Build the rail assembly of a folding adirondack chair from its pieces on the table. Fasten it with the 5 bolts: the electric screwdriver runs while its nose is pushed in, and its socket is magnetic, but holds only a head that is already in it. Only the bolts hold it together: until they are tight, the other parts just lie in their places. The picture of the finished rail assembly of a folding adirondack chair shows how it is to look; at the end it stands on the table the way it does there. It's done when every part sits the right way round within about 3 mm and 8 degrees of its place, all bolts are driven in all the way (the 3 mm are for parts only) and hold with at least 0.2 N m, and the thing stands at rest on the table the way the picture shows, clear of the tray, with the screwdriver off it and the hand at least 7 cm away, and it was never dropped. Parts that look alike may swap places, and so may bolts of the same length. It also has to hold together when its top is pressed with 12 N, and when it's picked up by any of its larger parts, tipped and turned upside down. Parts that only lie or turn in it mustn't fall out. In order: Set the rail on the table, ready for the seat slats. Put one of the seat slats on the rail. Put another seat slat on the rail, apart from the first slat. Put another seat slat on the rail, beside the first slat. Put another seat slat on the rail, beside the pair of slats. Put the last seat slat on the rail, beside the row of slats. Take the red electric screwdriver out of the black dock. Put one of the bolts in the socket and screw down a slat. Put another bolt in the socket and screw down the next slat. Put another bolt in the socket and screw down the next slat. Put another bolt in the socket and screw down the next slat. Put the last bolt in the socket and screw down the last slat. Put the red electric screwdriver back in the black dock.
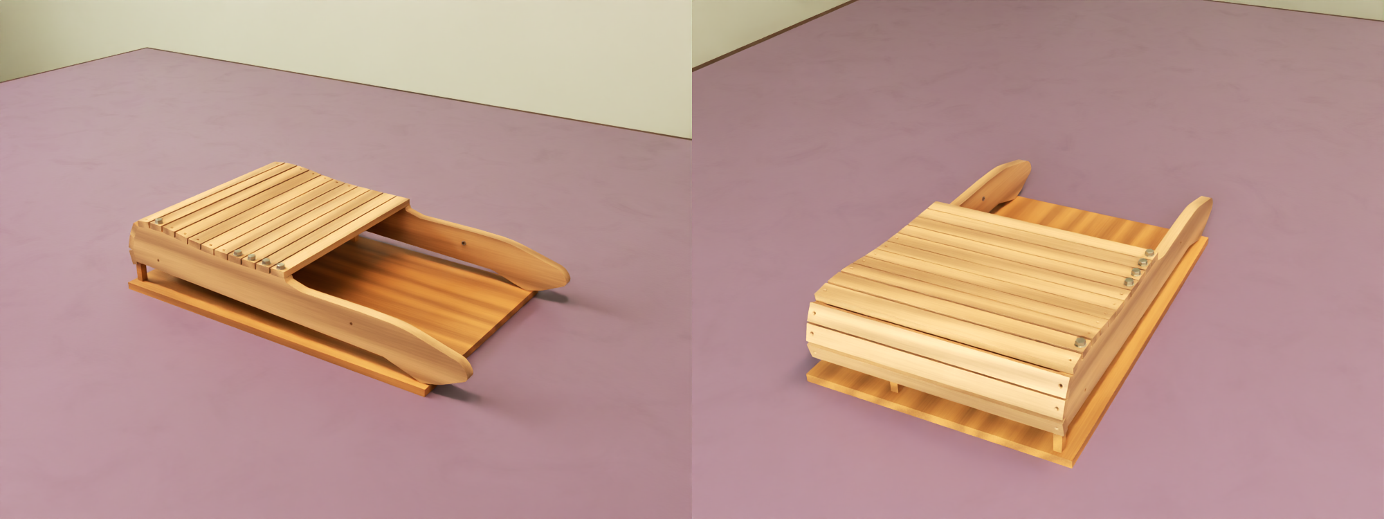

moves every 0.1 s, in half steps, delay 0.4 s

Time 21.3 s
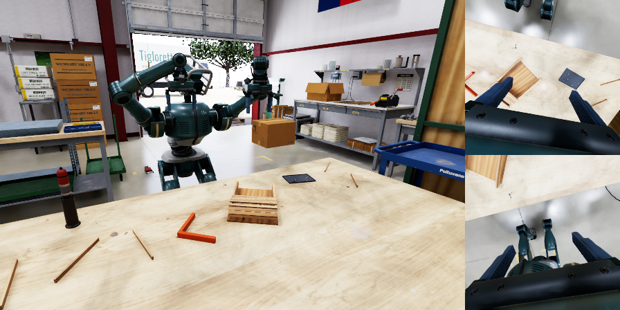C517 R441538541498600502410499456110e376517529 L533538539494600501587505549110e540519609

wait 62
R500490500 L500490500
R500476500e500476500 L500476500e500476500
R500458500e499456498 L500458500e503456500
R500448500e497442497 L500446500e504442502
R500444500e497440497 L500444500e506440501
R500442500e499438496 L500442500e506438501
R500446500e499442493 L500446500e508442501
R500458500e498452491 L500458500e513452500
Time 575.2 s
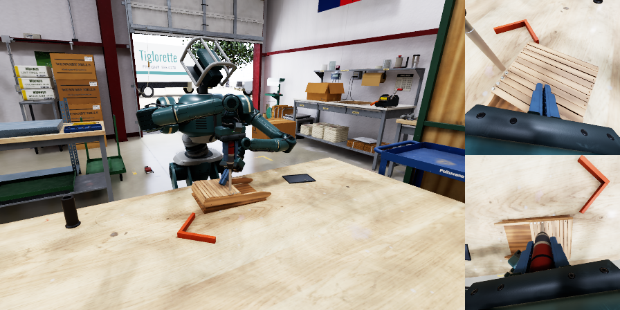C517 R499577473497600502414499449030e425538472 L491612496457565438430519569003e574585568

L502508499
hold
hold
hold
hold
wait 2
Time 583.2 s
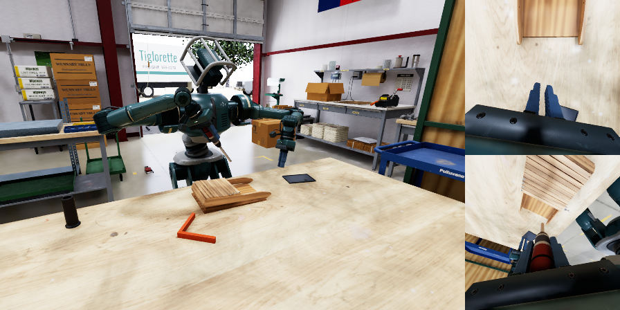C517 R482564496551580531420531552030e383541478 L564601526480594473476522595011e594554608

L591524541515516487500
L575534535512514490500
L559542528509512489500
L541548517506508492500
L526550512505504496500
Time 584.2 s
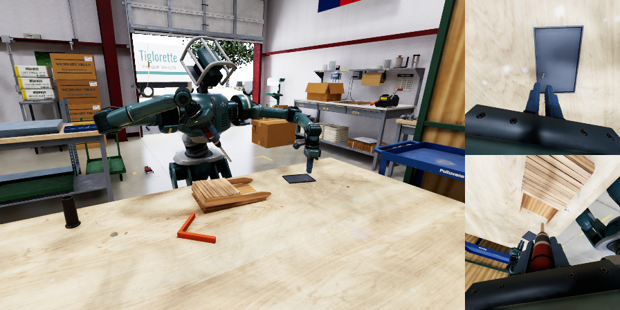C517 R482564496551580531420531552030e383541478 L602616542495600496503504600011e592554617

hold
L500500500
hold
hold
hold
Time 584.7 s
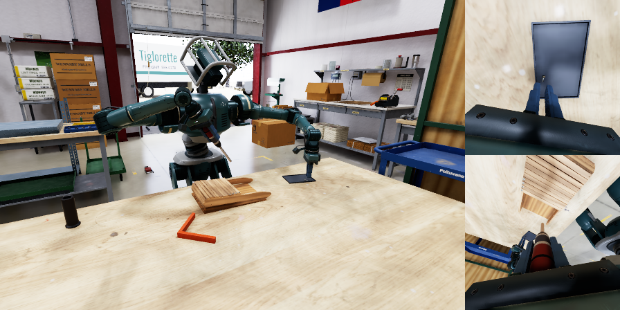C517 R482564496551580531420531552030e383541478 L602620542496600495504505600011e592555617

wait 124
L500500500500498500513
L500500500500492500500e502492499
L498500501500482500500
L497500500500466500500
L496502501500450500500
L496502501500438500500
L496502501500428500500
L496502501500424500500
L496502501500424500500
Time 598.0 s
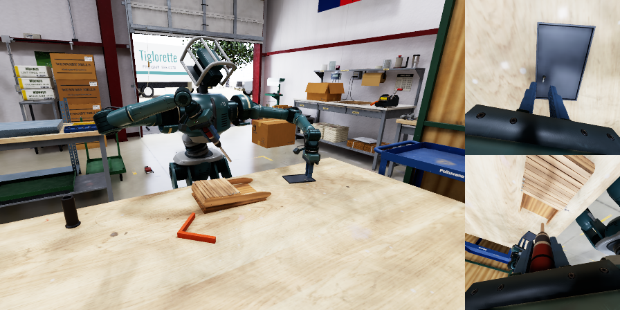C517 R482564496551580531420531552030e383542478 L602620542496600495490505599024e593554617

L496502501502424499500
L496502501502422499500
L494502502500422500500
L494502502500424500500
L496504501500432500500
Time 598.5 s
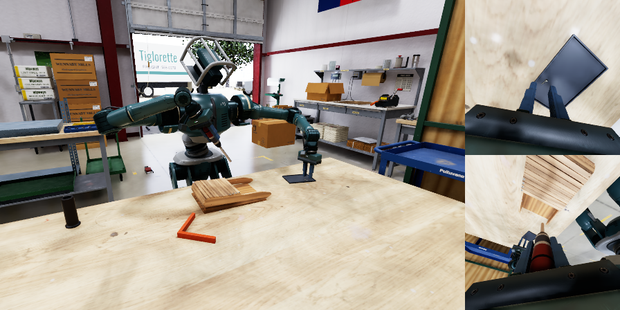C517 R482564496551580531420531552030e383541478 L600621544500600494433504574024e592555617

L496508501500440500500
L497510500500454500500
L498508501500468500500
L500508500500484500500
L500508500
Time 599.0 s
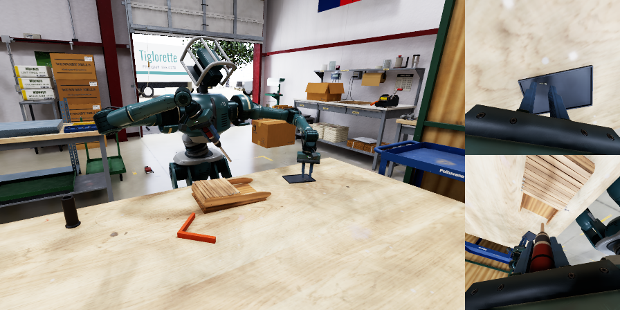C517 R482564496551580531420531552030e383541478 L598622545504600496401504516024e592555617

hold
hold
hold
hold
hold
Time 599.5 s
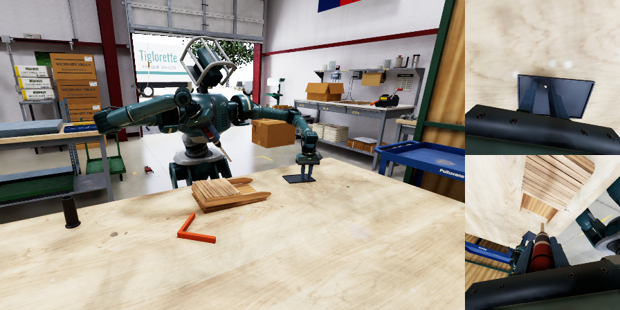C517 R482564496551580531420531552030e383542478 L597624546504600497400504491024e592556617

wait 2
L500502500
L500506500
L498508501
L498508501
L500508500
L500508500
L500500500
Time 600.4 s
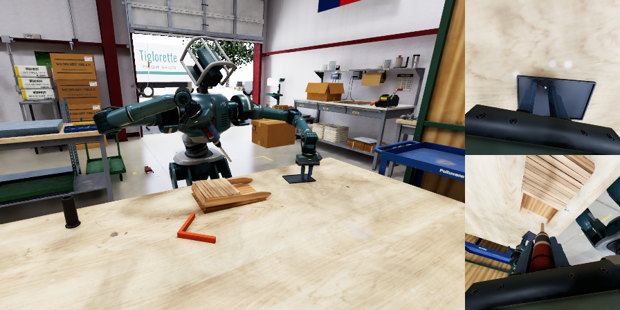C517 R482564496551580531420531552030e383542478 L597625546504600497400504491024e592556617

hold
hold
hold
hold
hold
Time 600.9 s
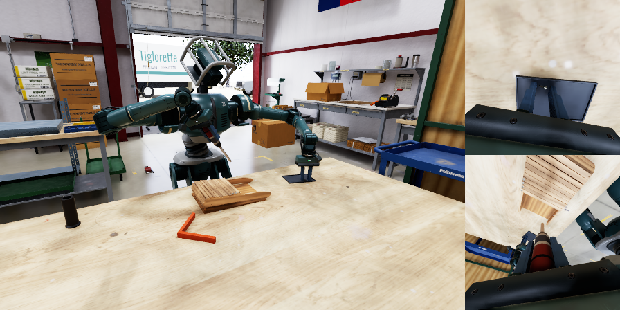C517 R482564496551580531420531552030e383541478 L597626546505600497400504491024e592557617

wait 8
L500498500500500500489
hold
hold
hold
hold
L500500503
L500500506
L499500508
L499500508
L499500508
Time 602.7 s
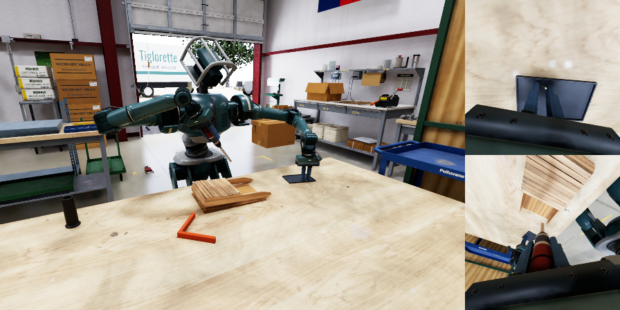C517 R482564496551580531420531552030e383542478 L597625546504600497400504491015e592557617

L499500508
hold
L500500503500500500507
hold
hold
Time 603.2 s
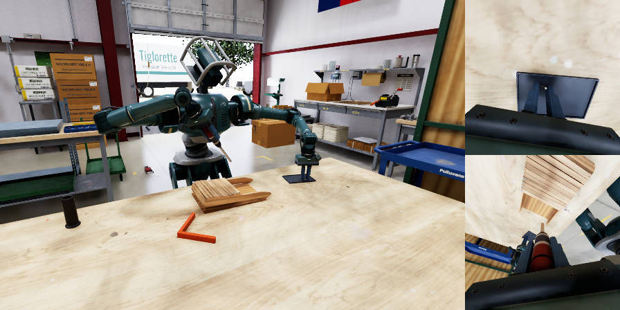C517 R482564496551580531420531552030e383542478 L597625548504600497400504491015e592556618

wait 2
L500496500
L500492500
L500488500500506500500
L500486500500514500489
L503486500500530500500
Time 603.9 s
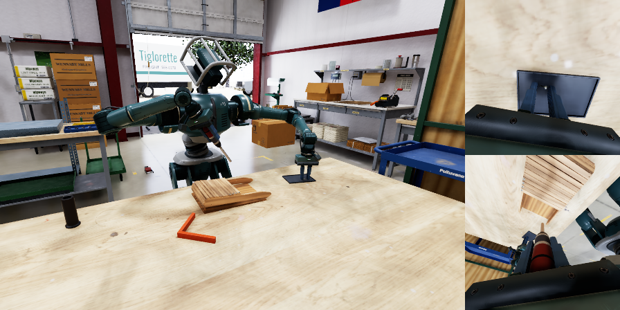C517 R482564496551580531420531552030e383542478 L597625548505600497400504491022e592556619

L503488500500544500500
L503492500500556500500
L504496499500566500500
L506496500500572500500
L506498498498574501500
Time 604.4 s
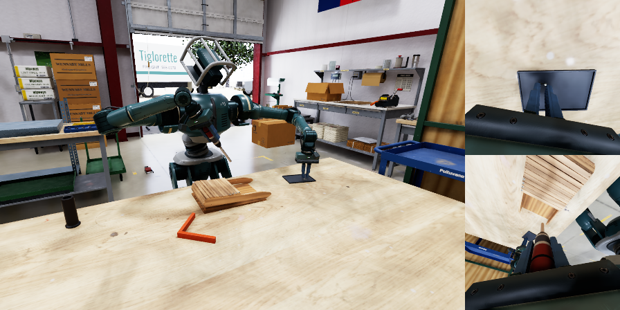C517 R482564496551580531420531552030e383542478 L597622548504600496400504507011e592555620

L506498498498572501500
L504498499500572500500
L504496499500572500500
L504496499500572500500
L504498499500566500500
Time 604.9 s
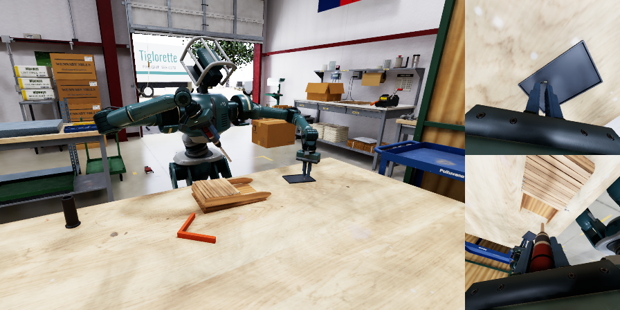C517 R482564496551580531420531552030e383542478 L600621547501600494422504563011e592555620

L503498500500556500500
L503498500500542500500
L503498500500528500500
L502500499500514500500
L500500500
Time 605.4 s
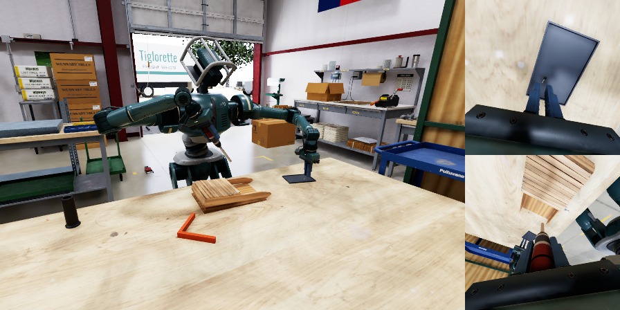C517 R482564496551580531420531552030e383542478 L601620546497600495474505596011e592555619

hold
hold
hold
hold
hold
hold
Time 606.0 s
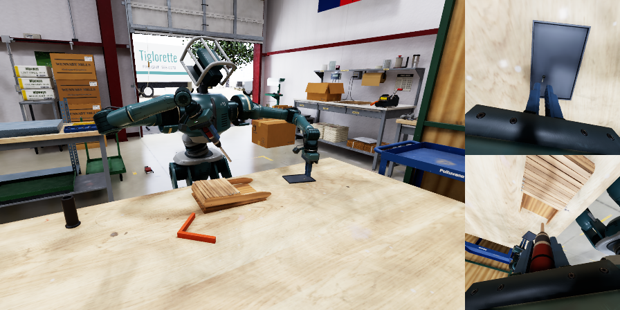C517 R482564496551580531420531552030e383542478 L602620545496600495491505599011e592555619

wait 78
L500500500500500500503
L499502498500502500500
L497506500
L497508500500502500496
L496510498500502500500
L496510498
L496510498500502500500
L499510498
L500510500
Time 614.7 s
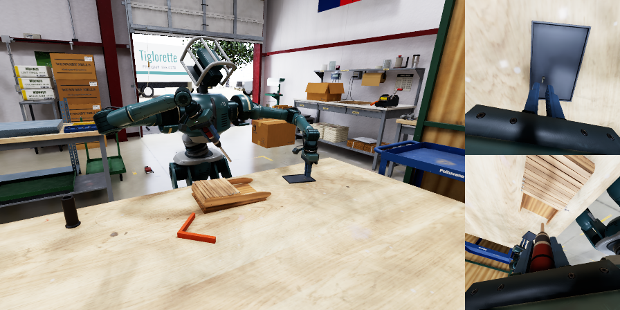C517 R482564496551580531420531552030e383542478 L601621545496600495492504600014e592555619

L500510500
L500510500
L500510500
L501508502
L500506500
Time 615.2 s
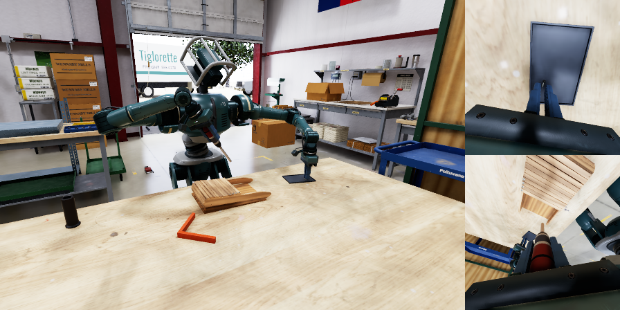C517 R482564496551580531420531552030e383542478 L601624545496600495493504600010e592556619

L500506500
L500500500
hold
hold
hold
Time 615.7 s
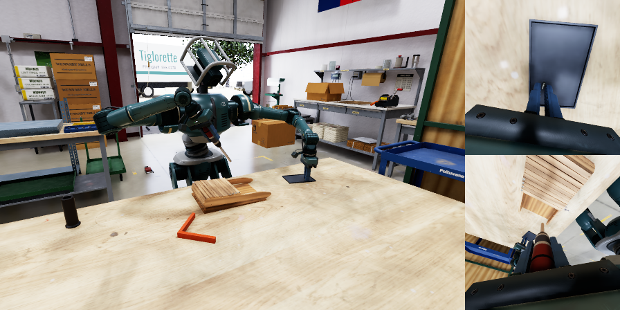C517 R482564496551580531420531552030e383541478 L601626545496600495493505600010e592556618

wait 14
L500500500500500500490
hold
hold
hold
hold
hold
hold
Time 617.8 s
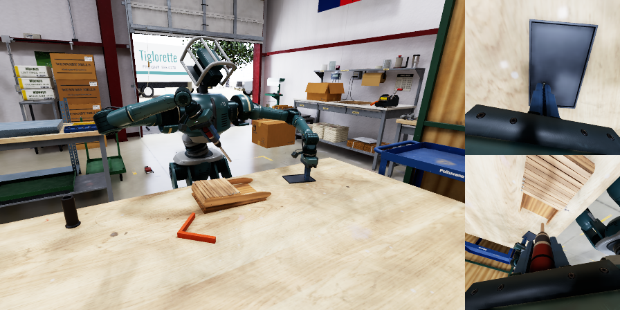C517 R482564496551580531420531552030e383542478 L601626545496600495493504600002e592556618

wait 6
L500496500
L500488500
L500476500
L500464500
L497450500
L490440495498500501500
L477438491498498504500
L464440486497494508500
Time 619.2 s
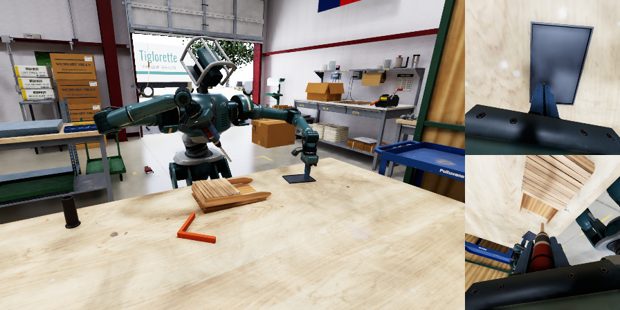C517 R482564496551580531420531552030e383542478 L601622545496600495493504600002e592556619

L445450479495492512500
L428458472492490518500
L413470467491488521500
L402478463491486523500
L397486460491486523500
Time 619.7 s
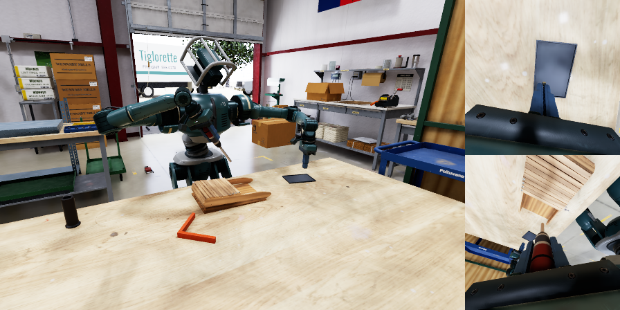C517 R482564496551580531420531552030e383542478 L595607543493599493490506599002e592553619

L397490460490486525500
L395492461491486526500
L393496463491486526500e501512470
L395494461491486526500
L397492460491488526500
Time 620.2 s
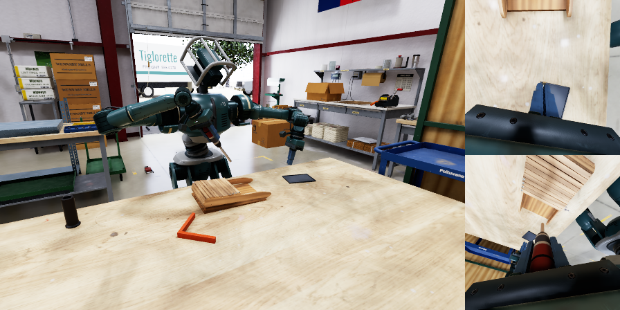C517 R482564496551580531420531552030e383542478 L571601534476596483477511597002e593554615

L395490458494488526500
L394488460494488526500
L395486461494488526500
L396484463494488526500e492524448
L406486465495490525500
